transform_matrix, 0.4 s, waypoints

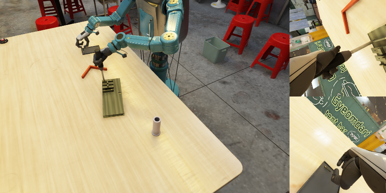R 590 -221 36, 12 -1 -99, 99 -11 12, 3, tips 17 34 107, 18 61 108, 6 43 74. L 638 273 174, 69 55 -46, -58 81 10, 0, tips 67 -96 78, 21 -31 73, 5 -29 63. Base. Camera 839 1181 833, -36 -61 -71, -87 50 1
right matrix: 0.106 0.987 0.120 0.590 0.994 -0.106 -0.009 -0.221 0.004 0.121 -0.993 0.036; gripper: 0.003; thumb: 0.017 0.034 0.107; index: 0.018 0.061 0.108; middle: 0.006 0.043 0.074
left matrix: -0.434 -0.578 0.691 0.638 -0.197 0.809 0.554 0.273 -0.879 0.105 -0.465 0.174; gripper: 0.000; thumb: 0.067 -0.096 0.078; index: 0.021 -0.031 0.073; middle: 0.005 -0.029 0.063
base: 0.000 0.000 0.000

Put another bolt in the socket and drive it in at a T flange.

right matrix: 0.106 0.987 0.120 0.592 0.994 -0.106 -0.009 -0.215 0.004 0.120 -0.993 0.029; thumb: 0.018 0.033 0.107; index: 0.019 0.060 0.108
left matrix: -0.433 -0.580 0.690 0.638 -0.192 0.808 0.558 0.274 -0.881 0.109 -0.461 0.173; thumb: 0.065 -0.096 0.080; index: 0.021 -0.031 0.065; middle: 0.005 -0.035 0.057
